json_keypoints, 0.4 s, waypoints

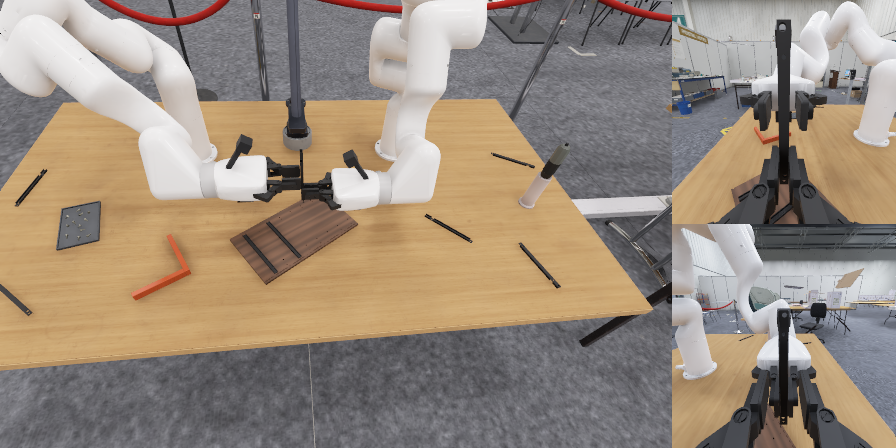R 439 -30 995, 0 100 1, 100 0 0, 32. L 439 21 951, 0 -100 0, -100 0 0, 9. Camera 1005 -18 1514, -63 11 -77, 11 99 6
{"right": {"points": [439.3, -149.5, 994.7, 413.4, -29.5, 995.5, 465.3, -29.5, 995.2]}, "left": {"points": [439.2, 141.4, 951.2, 424.4, 21.4, 951.0, 453.2, 21.3, 950.9]}}

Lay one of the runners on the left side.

{"right": {"points": [439.1, -145.4, 994.7, 429.3, -25.4, 995.4, 449.3, -25.4, 995.3]}, "left": {"points": [439.2, 141.4, 951.2, 428.8, 21.5, 951.0, 448.8, 21.4, 951.0]}}
